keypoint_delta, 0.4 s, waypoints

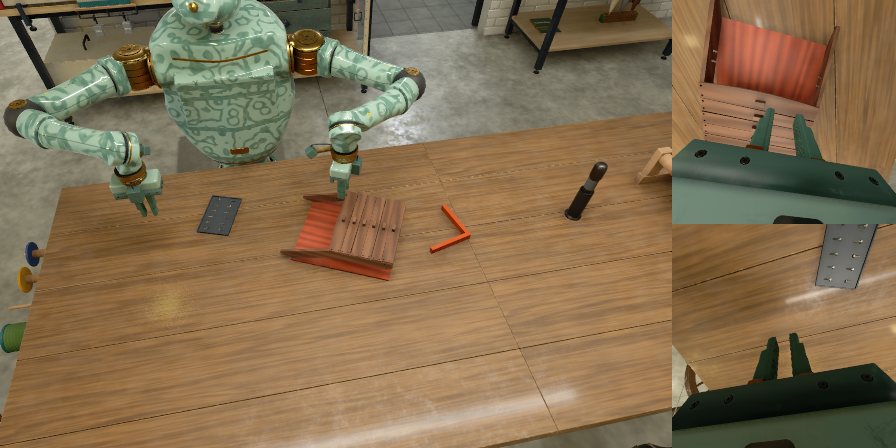R -483 906 805, 1 100 -1, 99 -1 17, 17. L 22 916 891, 0 100 -1, 25 1 97, 28. Base. Camera 1068, 0 77 64, 100 0 0

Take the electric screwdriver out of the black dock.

R500500500500500500500500500 L500489538499500502499501502 B500500500
